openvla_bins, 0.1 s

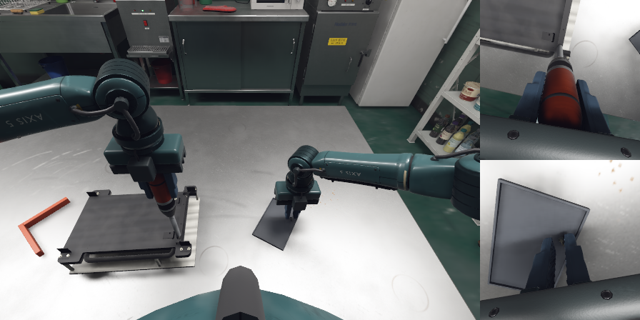R 151 158 678, 0 74 67, 100 -2 2, 13. L -150 59 441, 0 72 69, 100 -2 2, 34. Base. Head 0 44. Camera 1372, 0 -72 -69

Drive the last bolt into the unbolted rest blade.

128 129 130 128 129 129 30 128 130 130 128 128 128 56 128 128 128 128 128
